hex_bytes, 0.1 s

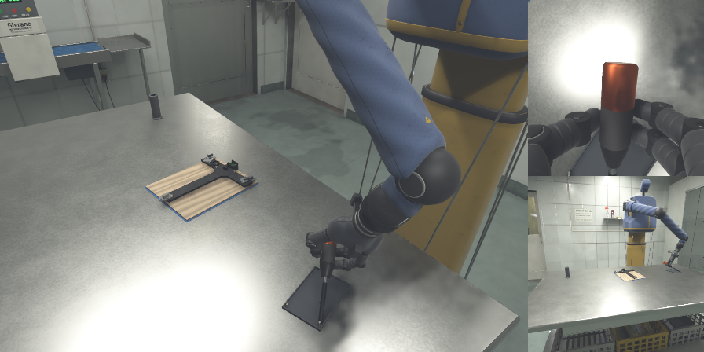R 151 597 593, -25 87 42, 95 31 -7, 27, tips 0 -25 176, 15 24 178, -15 24 177. Base. Camera 669, 0 54 84, 100 0 0

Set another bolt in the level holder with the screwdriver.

800800800800800800EC0800800800800800800800800800800800800
